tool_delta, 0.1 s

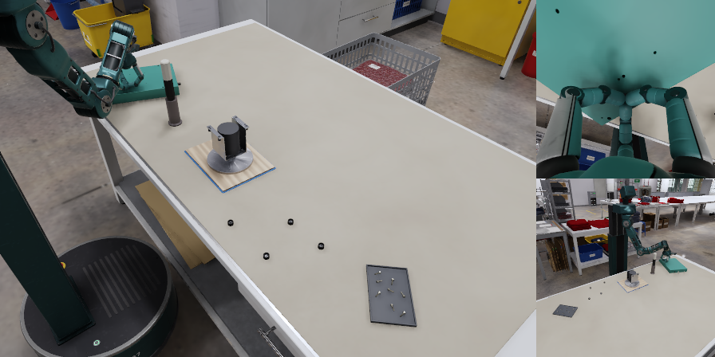R -510 768 1351, 0 100 0, 62 0 -78, 2, tips 0 -10 133, 8 4 134, -8 4 133. Base. Camera 813, 0 67 74, 100 -1 0

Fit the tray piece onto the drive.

R500500480500500500518t500491502i509505502m491505502 B500500500
